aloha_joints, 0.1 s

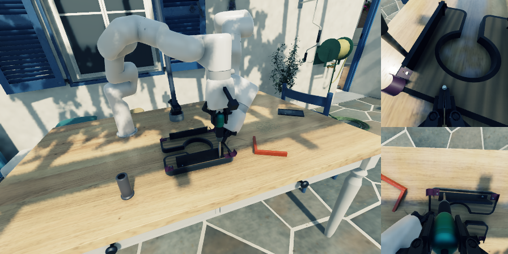R joints 28 32 17 78 -10 72 44, 532 71 211, 0 0 -100, 3 -100 0, 36. L joints 19 7 0 146 85 31 -134, 438 135 54, 16 -60 -78, -97 -26 0, 2. Camera 1072 -184 487, -86 22 -46, 29 95 -8
[0.333, 0.129, -0.002, 2.548, 1.488, 0.540, -2.335, 0.02, 0.492, 0.553, 0.300, 1.357, -0.170, 1.256, 0.773, 0.41]

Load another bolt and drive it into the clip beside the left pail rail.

[0.332, 0.136, -0.003, 2.546, 1.491, 0.538, -2.338, 0.00, 0.492, 0.553, 0.300, 1.355, -0.170, 1.259, 0.772, 0.00]
